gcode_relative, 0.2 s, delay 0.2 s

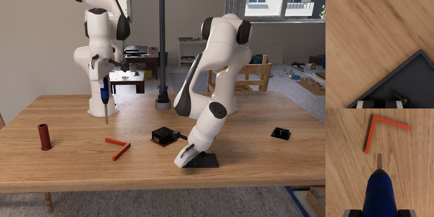R 473 -259 308, 0 0 -100, 99 -17 0, 35. L 620 78 18, -27 -32 -91, -77 64 0, 11. Camera 1541 -49 631, -92 3 -38, 3 100 0

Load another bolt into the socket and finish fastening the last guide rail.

T1 G91 G1 X0.0 Y0.0 Z0.0 A0.0 B0.0 C0.0 S0.0
T2 G91 G1 X0.0 Y0.0 Z0.5 A0.0 B0.0 C0.0 S4.1
